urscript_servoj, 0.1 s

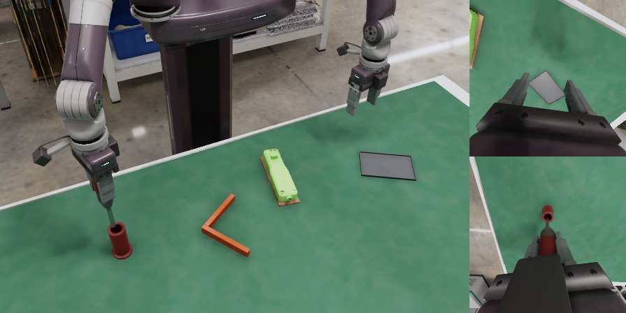R joints 33 45 29 58 -1 48 -137, 485 -466 979, 0 -1 -100, 97 25 0, 32. L joints 10 43 18 105 1 14 0, 422 248 916, 0 0 -100, -17 99 0, 70. Torso joints 806. Base. Camera 1166 -508 1682, -64 32 -69, 44 90 1
servoj([0.5762, 0.7771, 0.5018, 1.0050, -0.0202, 0.8402, -2.3942]) # right
rq_move(168) # right
servoj([0.1672, 0.7432, 0.3173, 1.8279, 0.0105, 0.2488, -0.0080]) # left
rq_move(64) # left
set_torso([0.806])
set_base([0.000, 0.000, 0.0000])

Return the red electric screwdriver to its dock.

servoj([0.5705, 0.7952, 0.5045, 0.9973, -0.0207, 0.8276, -2.3882]) # right
rq_move(195) # right
set_base([0.000, 0.000, -0.0002])
